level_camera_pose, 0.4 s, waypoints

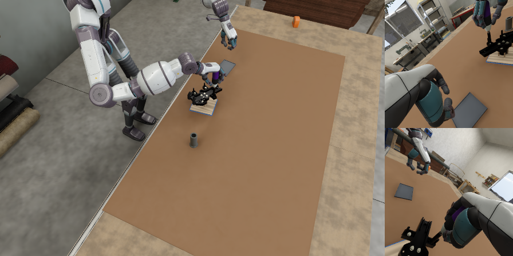R 119 1061 1105, 24 97 3, 89 -22 41, 25, tips 21 37 152, 33 82 154, 9 83 153. L 225 1099 1461, 0 100 0, -66 0 75, 3, tips 24 -42 134, 27 -75 136, 9 -54 93. Base. Camera 2033, 0 80 59, 100 0 0
R530765526524597503589478541025t500500500i500500500m500500500 L556775615500600500434500575003t500500500i500500500m500500500 B500500500

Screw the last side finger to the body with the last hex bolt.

R530768526524597502588477541010t502523492i498489497m500488495 L556775615500600500434500575002
